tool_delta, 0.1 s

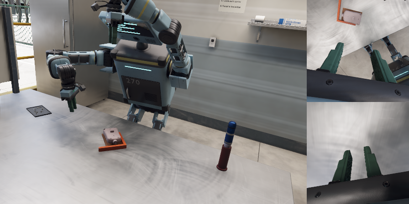R -387 493 1121, 10 99 12, -11 13 -99, 24. L -175 111 1048, -1 100 0, -37 0 93, 53. Base. Camera 603, 3 35 94, 100 -10 0

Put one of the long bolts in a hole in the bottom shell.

R451482500500499512500 L500500500500500500500 B500500500
